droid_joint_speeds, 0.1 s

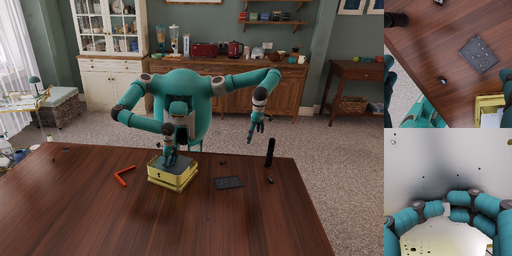R joints 79 30 -75 94 -101 83 100, 406 -7 87, -4 3 -100, -93 36 5, 2, tips 0 -12 130, 12 7 131, -12 7 131. L joints 77 109 -69 117 -74 83 -4, 332 441 271, 0 0 -100, 87 -50 0, 126, tips 0 75 145, 12 -74 147, -12 -74 147. Torso joints 487. Base. Camera 1549 237 922, -88 -10 -46, -11 99 1

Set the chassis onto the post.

[0.02, 0.01, 0.01, 0.03, 0.02, 0.02, 0.02, 0.95, 0.000, -0.011, 0.000, 0.000, 0.010, 0.000, 0.000, 0.000, 0.000, 0.00, 0.01, 0.00, 0.01, 0.00, 0.00, 0.00, 0.00, 0.000, 0.000, 0.000, 0.000, 0.000, 0.000, 0.000, 0.000, 0.000, 0.000, 0.000, 0.000, 0.00]
